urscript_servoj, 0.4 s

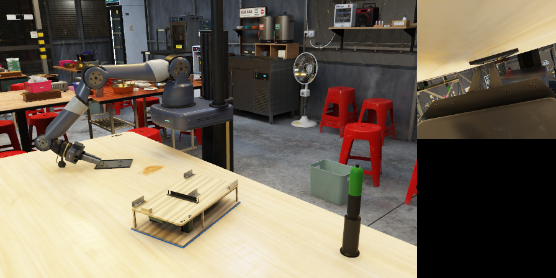R joints 13 96 37 19 110 15, 464 -24 788, -76 50 -42, -55 -84 0, 16. Torso joints 588. Base. Camera 1018 1475 1332, -58 -76 -29, -79 61 -3
servoj([0.2317, 1.6818, 0.6415, 0.3395, 1.9283, 0.2687])
rq_move(219)
set_torso([0.588])
set_base([0.000, 0.000, 0.0000])

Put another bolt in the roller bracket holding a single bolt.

servoj([0.2409, 1.6867, 0.6625, 0.3424, 1.9030, 0.2646])
rq_move(229)
